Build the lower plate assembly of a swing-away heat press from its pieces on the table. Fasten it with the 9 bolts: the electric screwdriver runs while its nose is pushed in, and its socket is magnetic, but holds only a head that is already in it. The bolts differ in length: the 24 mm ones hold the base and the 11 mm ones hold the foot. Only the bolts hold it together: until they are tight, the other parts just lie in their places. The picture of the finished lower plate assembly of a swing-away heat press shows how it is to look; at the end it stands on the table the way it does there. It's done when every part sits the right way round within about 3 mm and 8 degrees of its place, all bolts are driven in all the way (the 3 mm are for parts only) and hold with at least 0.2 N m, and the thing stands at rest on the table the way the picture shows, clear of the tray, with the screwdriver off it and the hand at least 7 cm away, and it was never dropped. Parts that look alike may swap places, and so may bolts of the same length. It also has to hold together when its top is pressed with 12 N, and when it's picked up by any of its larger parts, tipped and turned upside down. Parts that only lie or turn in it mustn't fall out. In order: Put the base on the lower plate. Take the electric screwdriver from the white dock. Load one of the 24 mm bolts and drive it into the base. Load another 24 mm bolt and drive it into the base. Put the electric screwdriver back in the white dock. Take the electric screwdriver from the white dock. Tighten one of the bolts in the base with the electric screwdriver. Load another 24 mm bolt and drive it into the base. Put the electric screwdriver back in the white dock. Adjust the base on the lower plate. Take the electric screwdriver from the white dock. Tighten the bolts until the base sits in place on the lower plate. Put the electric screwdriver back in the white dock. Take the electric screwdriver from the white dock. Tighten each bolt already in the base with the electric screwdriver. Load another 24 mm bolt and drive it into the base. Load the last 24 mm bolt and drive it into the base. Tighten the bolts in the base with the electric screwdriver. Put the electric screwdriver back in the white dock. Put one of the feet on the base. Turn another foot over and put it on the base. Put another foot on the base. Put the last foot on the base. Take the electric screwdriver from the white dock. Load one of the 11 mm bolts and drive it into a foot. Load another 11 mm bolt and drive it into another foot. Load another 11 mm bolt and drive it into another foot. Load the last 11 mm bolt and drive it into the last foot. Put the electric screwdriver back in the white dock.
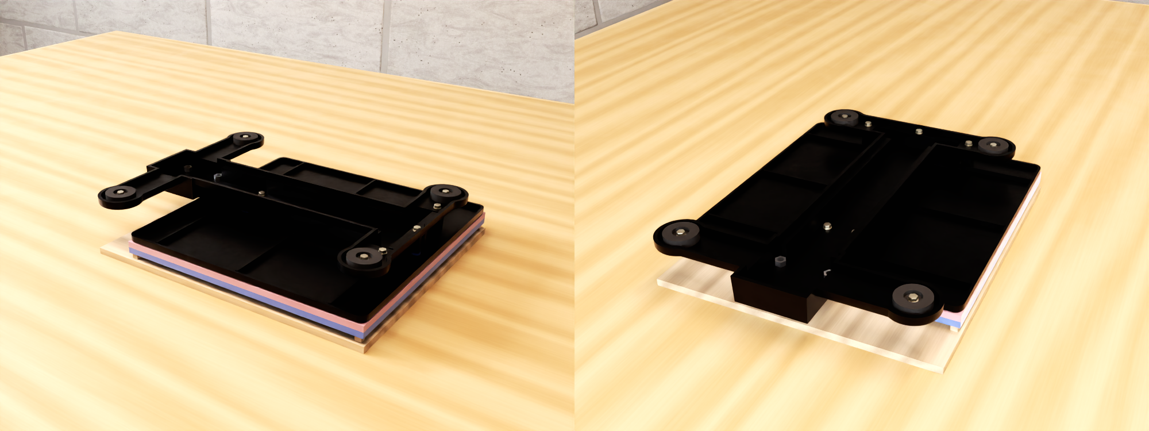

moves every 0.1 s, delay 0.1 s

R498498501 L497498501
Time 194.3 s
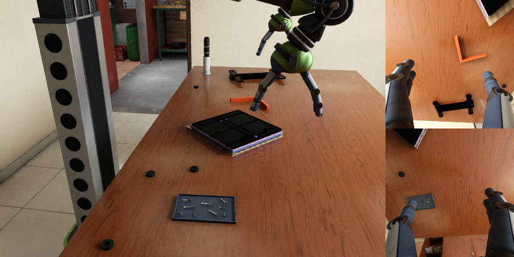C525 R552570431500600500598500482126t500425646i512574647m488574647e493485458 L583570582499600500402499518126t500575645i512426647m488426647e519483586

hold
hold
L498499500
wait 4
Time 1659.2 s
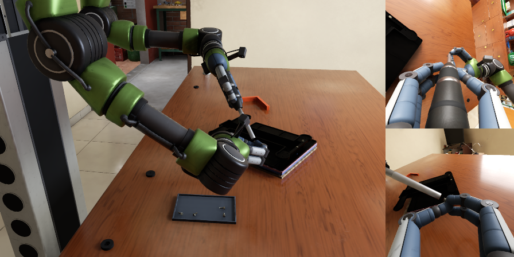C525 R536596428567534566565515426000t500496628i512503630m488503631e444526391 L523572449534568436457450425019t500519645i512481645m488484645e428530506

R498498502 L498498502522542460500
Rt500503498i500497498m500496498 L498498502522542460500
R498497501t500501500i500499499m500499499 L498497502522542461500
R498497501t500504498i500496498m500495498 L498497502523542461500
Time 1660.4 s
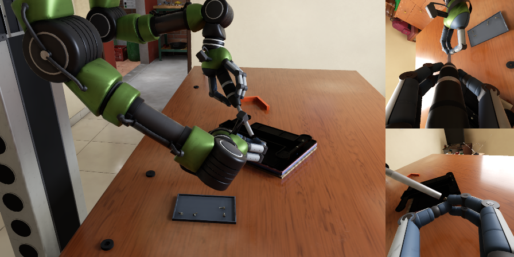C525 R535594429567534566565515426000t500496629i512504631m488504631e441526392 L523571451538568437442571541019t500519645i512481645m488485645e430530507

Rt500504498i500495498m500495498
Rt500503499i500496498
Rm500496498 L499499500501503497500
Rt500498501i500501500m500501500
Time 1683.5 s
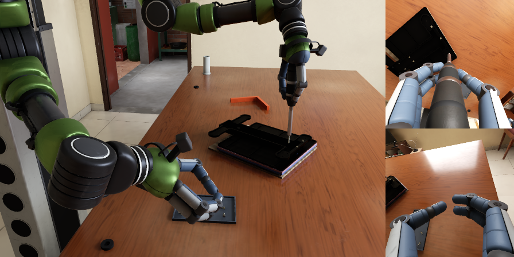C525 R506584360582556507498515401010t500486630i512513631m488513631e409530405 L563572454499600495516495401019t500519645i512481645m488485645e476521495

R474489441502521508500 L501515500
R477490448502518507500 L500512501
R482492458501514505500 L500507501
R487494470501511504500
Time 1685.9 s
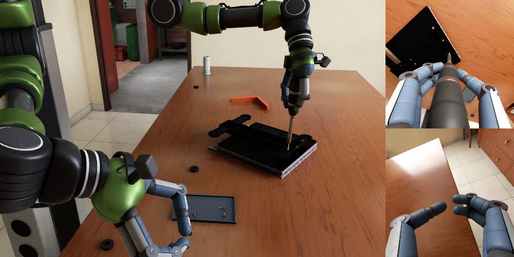C525 R495580333573566483465515408010t500486630i512513631m488513631e412530403 L564578454497600500516501401019t500519645i512481645m488485645e480519494

hold
hold
hold
hold
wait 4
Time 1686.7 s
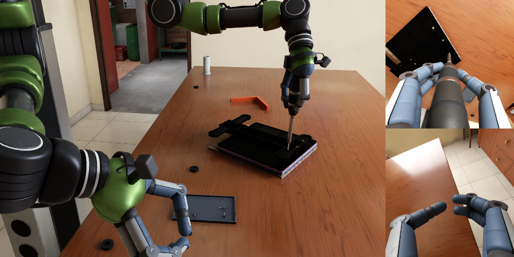C525 R495580333573566483465515408010t500486630i512513631m488513631e412530403 L564578454497600500516501401019t500519645i512481645m488485645e480519494

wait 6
Li500526488
hold
hold
hold
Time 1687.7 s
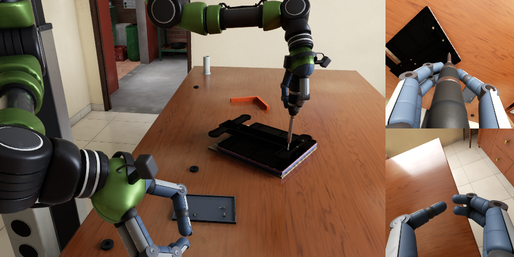C525 R495580333573566483465515408010t500486630i512513631m488513631e412530403 L564578454497600500516501401019t500519645i512481645m488485645e480519494

hold
hold
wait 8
L498499500
L498500500
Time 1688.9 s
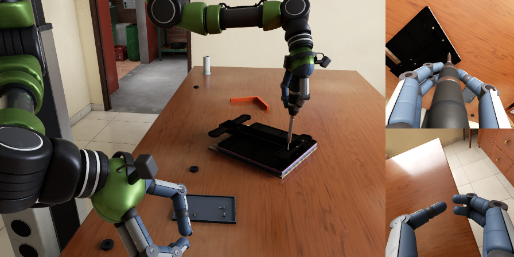C525 R495580333573566483465515408010t500486630i512513631m488513631e412530403 L564578454497600500516501401019t500519645i512481645m488485645e480519494

L498502500
L499504500
L499505500
L500504500
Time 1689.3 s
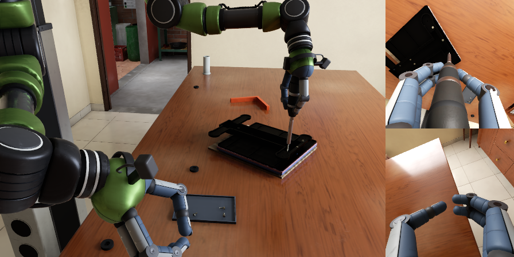C525 R494580333573566483465515408010t500486630i512513631m488513631e412530403 L564580454497600500516501401019t500519645i512481645m488485645e480519494

L500502500
L500501500
hold
L499499501
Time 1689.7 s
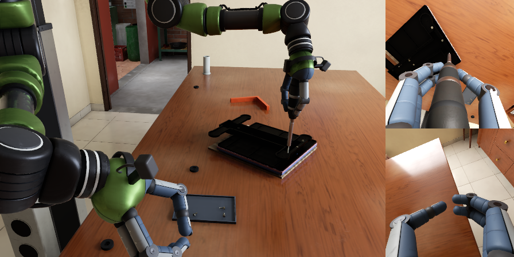C525 R495580333573566483465515408010t500486630i512513631m488513631e412530403 L564581454497600500516501401019t500519645i512481645m488485645e480519494

L498499502
hold
L498499501
hold
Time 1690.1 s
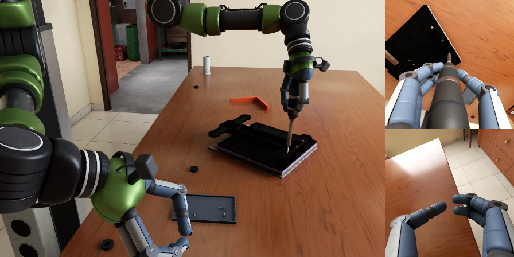C525 R495580333573566483465515408010t500486630i512513631m488513631e412530403 L564581454497600500516501401019t500519645i512481645m488485645e480519494

L499499499
L500499500
hold
L499498502
hold
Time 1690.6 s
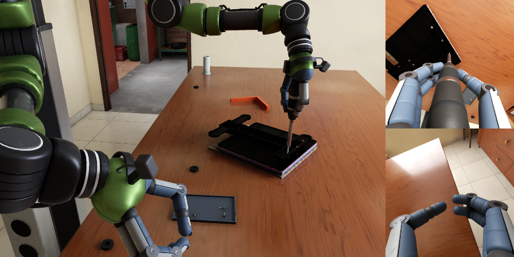C525 R495580333573566483465515408010t500486630i512513631m488513631e412530403 L564581454497600500516501401019t500519645i512481645m488485645e480519494

L498498501
L498499500
hold
L499499499
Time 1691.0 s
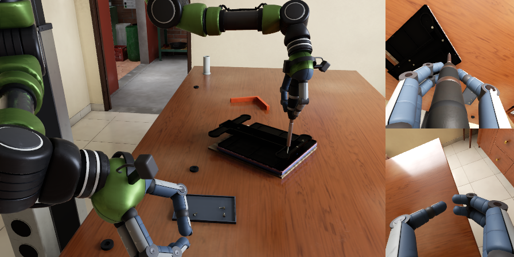C525 R494580333573566483465515408010t500486630i512513631m488513631e412530403 L564581454497600500516500401019t500519645i512481645m488485645e480519494

L500499500
L500499501
hold
L499499502
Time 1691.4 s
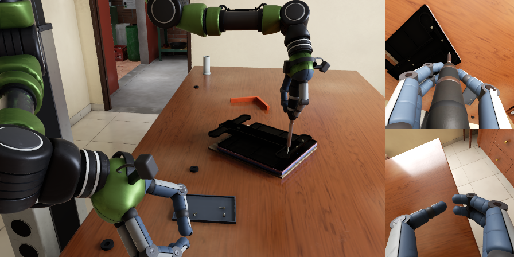C525 R495580333573566483465515408010t500486630i512513631m488513631e412530403 L564581454497600500516501401019t500519645i512481645m488485645e480519494

hold
L498500501
L499501500
L499501500
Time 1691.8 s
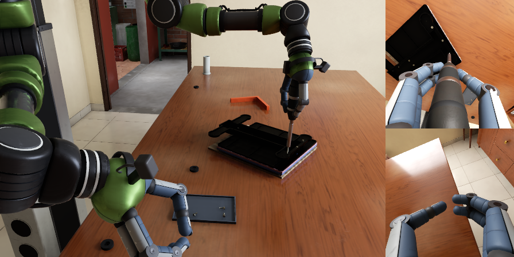C525 R495580333573566483465515408010t500486630i512513631m488513631e412530403 L564581454497600500516500401019t500519645i512481645m488485645e480519494

L499501500
L499500500
L499500500
L499500500
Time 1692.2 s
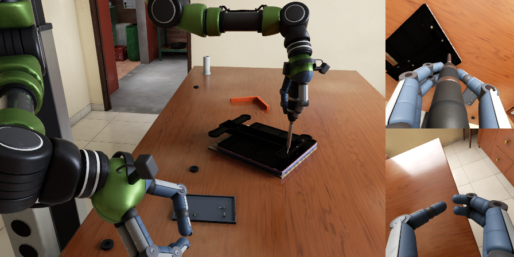C525 R495580333573566483465515408010t500486630i512513631m488513631e412530403 L564582454497600500516501401019t500519645i512481645m488485645e480519494

hold
hold
hold
hold
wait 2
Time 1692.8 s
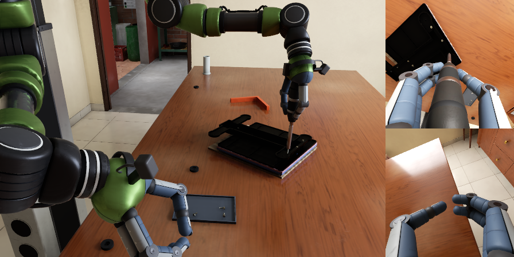C525 R495580333573566483465515408010t500486630i512513631m488513631e412530403 L564583454497600500516501401019t500519645i512481645m488485645e480519494

hold
hold
hold
hold
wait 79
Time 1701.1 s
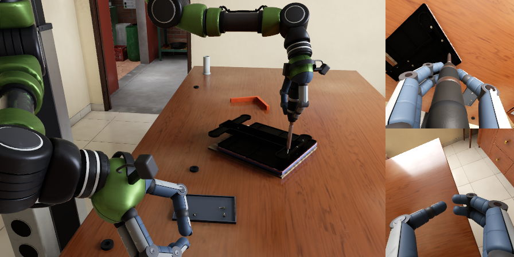C525 R495580333573566483465515408010t500486630i512513631m488513631e412530403 L564583454497600500516501401019t500519645i512481645m488485645e480519494

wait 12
L499500501
L499502501i500527488
L498504501
L498506501
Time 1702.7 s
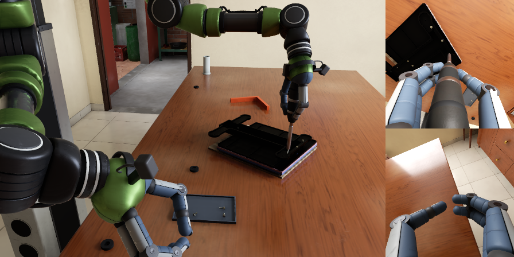C525 R495580333573566483465515408010t500486630i512513631m488513631e412530403 L564584454497600500516501401019t500519645i512481645m488485645e480519494

L498506501
L498507501
L498506501
L498507501
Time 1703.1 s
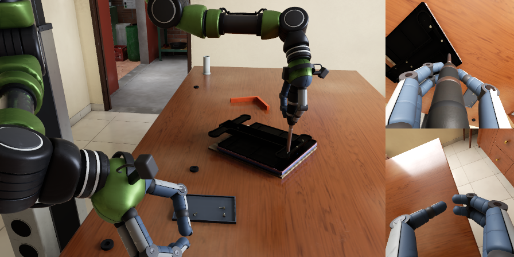C525 R494580333573566483465515408010t500486630i512513631m488513631e412530403 L564585454497600500516500401019t500519645i512481645m488485645e480519494

hold
L499504501
hold
L498503501
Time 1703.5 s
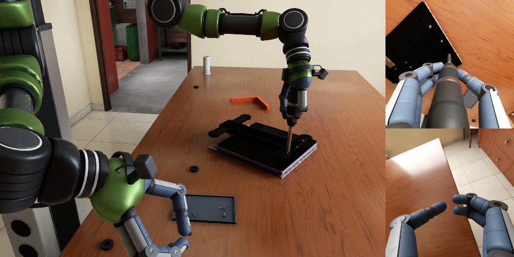C525 R494580333573566483465515408010t500486630i512513631m488513631e412530403 L564586454497600500516500401019t500519645i512481645m488485645e480518494

hold
R499499501 L498504501
hold
hold
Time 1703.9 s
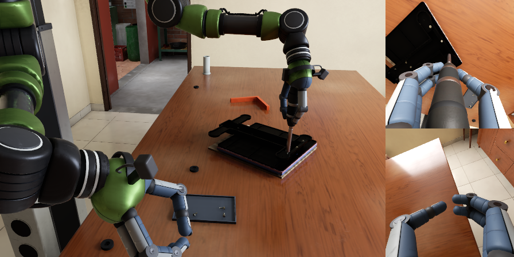C525 R494580333573566483465515408010t500486630i512513631m488513631e412530403 L564586454497600500516501401019t500519645i512481645m488485645e480518494

hold
hold
L498504501
hold
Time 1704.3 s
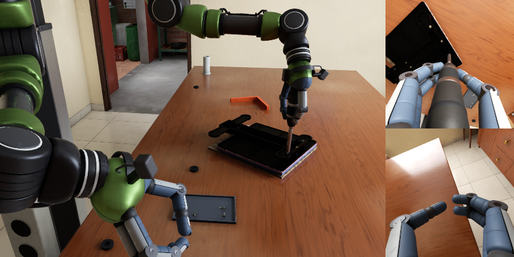C525 R494580333573566483465515408010t500486630i512513631m488513631e412530403 L564586454497600500516501401019t500519645i512481645m488485645e480518494

hold
hold
hold
hold
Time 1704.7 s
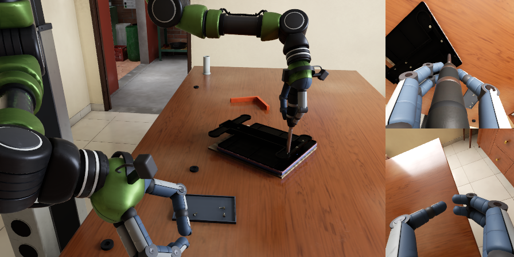C525 R494580333573566483465515408010t500486630i512513631m488513631e412530403 L564587454497600500516501401019t500519645i512481645m488485645e481518494

L498504501
hold
hold
hold
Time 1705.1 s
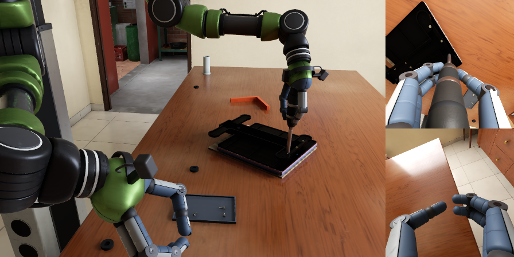C525 R494580333573566483465515408010t500486630i512513631m488513631e412530403 L564587454497600500516501401019t500519645i512481645m488485645e481518494

hold
L498504501
hold
hold
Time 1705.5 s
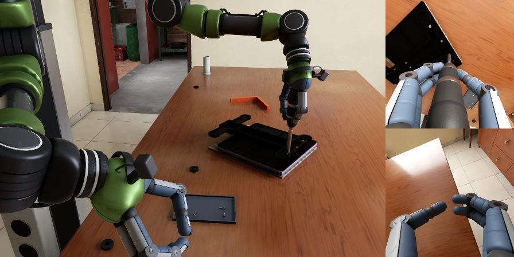C525 R494580333573566483465515408010t500486630i512513631m488513631e412530403 L564587454497600500516501401019t500519645i512481645m488485645e481518494

hold
hold
hold
hold
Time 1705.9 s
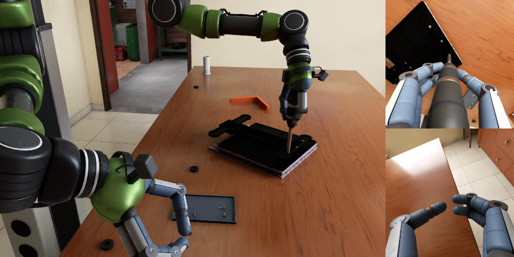C525 R494580333573566483465515408010t500486630i512513631m488513631e412530403 L564587454497600500516501401019t500519645i512481645m488485645e481518494

hold
hold
hold
hold
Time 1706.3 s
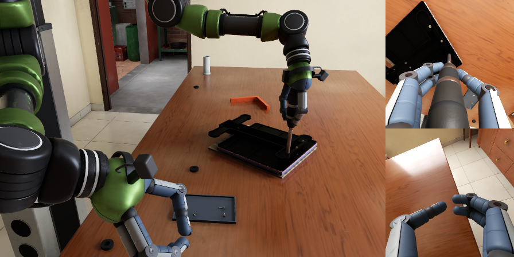C525 R494580333573566483465515408010t500486630i512513631m488513631e412530403 L564587454497600500516501401019t500519645i512481645m488485645e481518494

hold
hold
hold
hold
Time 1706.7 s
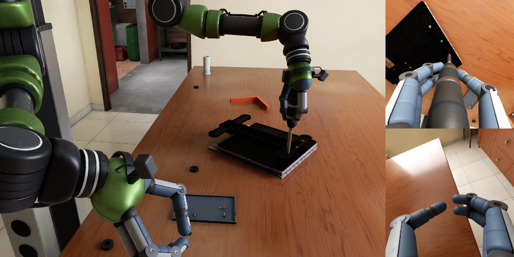C525 R494580333573566483465515408010t500486630i512513631m488513631e412530403 L564587454497600500516501401019t500519645i512481645m488485645e481518494

hold
hold
hold
hold
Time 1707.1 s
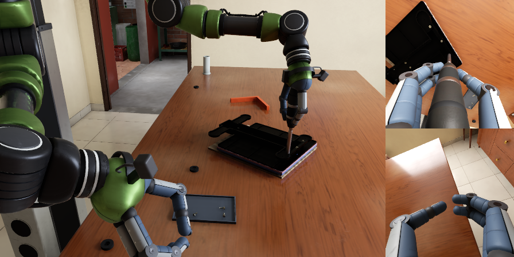C525 R494580333573566483465515408010t500486630i512513631m488513631e412530403 L564587454497600500516501401019t500519645i512481645m488485645e481518494

hold
hold
hold
hold
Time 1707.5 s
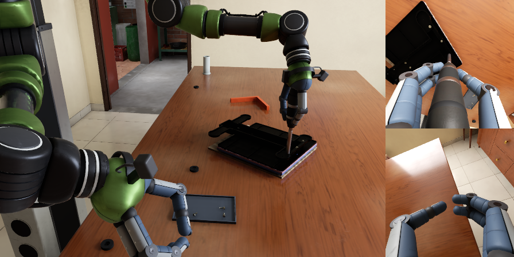C525 R494580333573566483465515408010t500486630i512513631m488513631e412530403 L564587454497600500516501401019t500519645i512481645m488485645e481518494

hold
hold
L498501501
L498498501
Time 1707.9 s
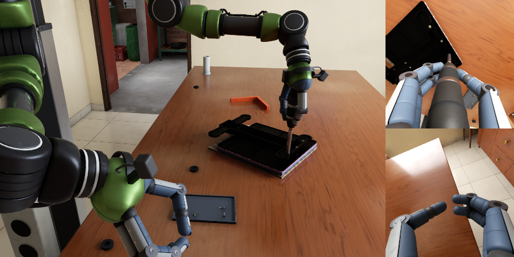C525 R494580333573566483465515408010t500486630i512513631m488513631e412530403 L564587454497600500516501401019t500519645i512481645m488485645e481518494

L498494500
L499488500
L499480500
L499472500
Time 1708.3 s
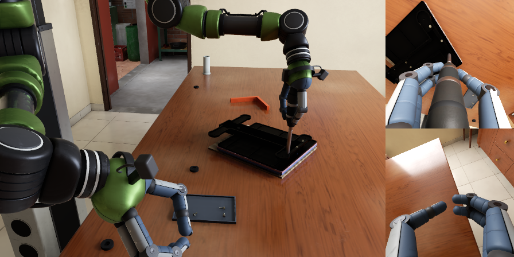C525 R495580333573566483465515408010t500486630i512513631m488513631e412530403 L564585454497600500516501401019t500519645i512481645m488485645e480519494

L499474501
L499479501
hold
hold
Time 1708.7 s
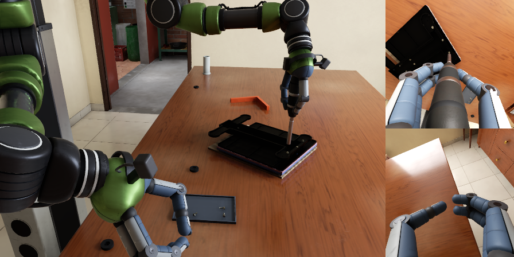C525 R494580333573566483465515408010t500486630i512513631m488513631e412530403 L564578454497600500516500401019t500519645i512481645m488485645e479519494

hold
hold
hold
hold
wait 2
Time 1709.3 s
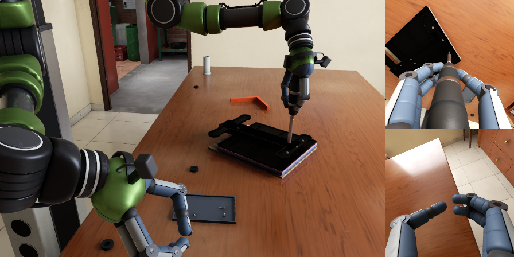C525 R494580333573566483465515408010t500486630i512513631m488513631e412530403 L564578454497600500516501401019t500519645i512481645m488485645e480519494

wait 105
Li500527487
hold
hold
hold
hold
hold
hold
hold
hold
hold
hold
hold
hold
hold
hold
hold
hold
hold
hold
hold
hold
hold
hold
hold
hold
hold
hold
hold
hold
hold
hold
hold
hold
hold
hold
hold
hold
hold
hold
hold
hold
hold
hold
hold
hold
hold
hold
hold
hold
hold
hold
hold
hold
hold
hold
hold
hold
hold
hold
hold
hold
hold
hold
hold
hold
hold
hold
hold
hold
hold
hold
hold
hold
hold
hold
hold
hold
hold
hold
hold
hold
hold
hold
hold
hold
hold
hold
hold
hold
hold
hold
hold
hold
hold
hold
hold
hold
hold
hold
hold
hold
hold
hold
hold
hold
L499499501
L499501501
L499505501
L499509501
L499512501
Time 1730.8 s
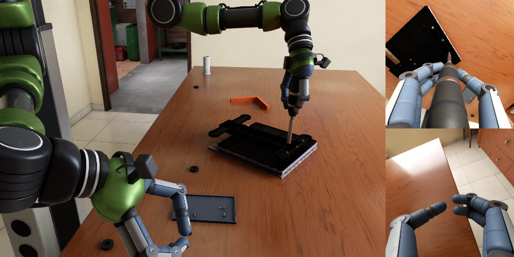C525 R494580333573566483465515408010t500486630i512513631m488513631e412530403 L564579454497600500516501401019t500519645i512481645m488485645e480519494

L499513501
L498511501m500519492
L498508501
L499504501
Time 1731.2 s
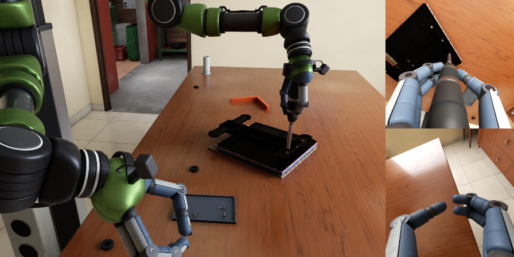C525 R494580333573566483465515408010t500486630i512513631m488513631e412530403 L564584454497600500516501401019t500519645i512481645m488485645e480519494

L499502501
hold
hold
hold
hold
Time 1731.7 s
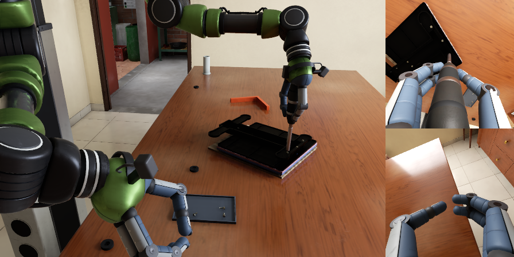C525 R494580333573566483465515408010t500486630i512513631m488513631e412530403 L564584454497600500516501401019t500519645i512481645m488485645e480519494

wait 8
L499501500
L499503500
L499505500
L499506501
L499506501
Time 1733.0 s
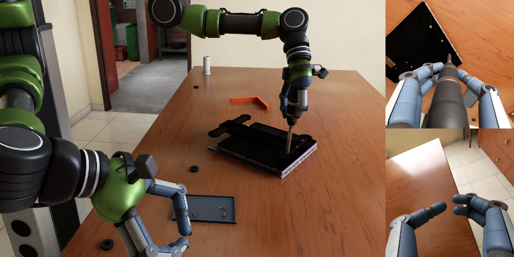C525 R494580333573566483465515408010t500486630i512513631m488513631e412530403 L564586454497600500516501401019t500519645i512481645m488485645e480519494

L498506501
L498507501
hold
L498504501
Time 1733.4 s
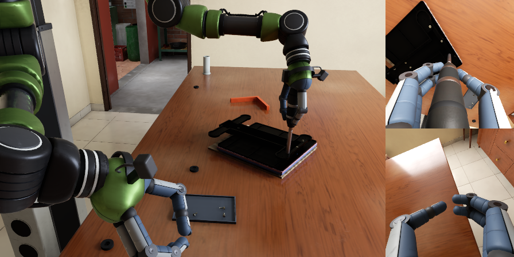C525 R494580333573566483465515408010t500486630i512513631m488513631e412530403 L564587454497600500516500401019t500519645i512481645m488485645e481518494

hold
L498503501
L498504501
hold
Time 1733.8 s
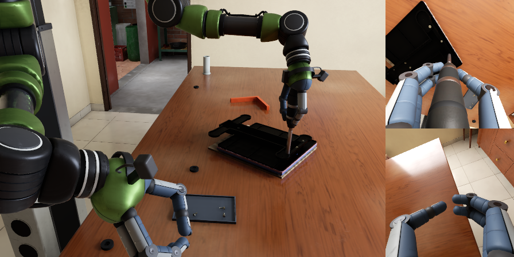C525 R494580333573566483465515408010t500486630i512513631m488513631e412530403 L564587454497600500516500401019t500519645i512481645m488485645e481518494

hold
L498504501
hold
hold
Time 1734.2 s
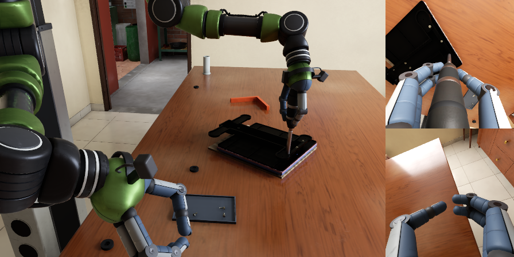C525 R494580333573566483465515408010t500486630i512513631m488513631e412530403 L564588454497600500516500401019t500519645i512481645m488485645e481518494

hold
L498504502
hold
hold
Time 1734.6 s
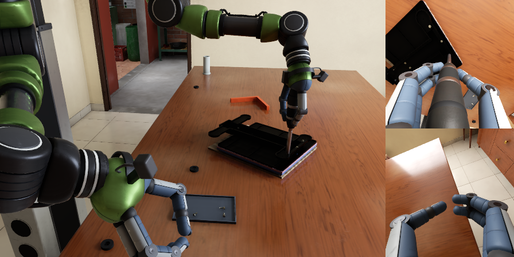C525 R494580333573566483465515408010t500486630i512513631m488513631e412530403 L564588454497600500516500401019t500519645i512481645m488485645e481518494

L498504501
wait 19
L498503501
L498501501
L498496501
L499490502
L502484507
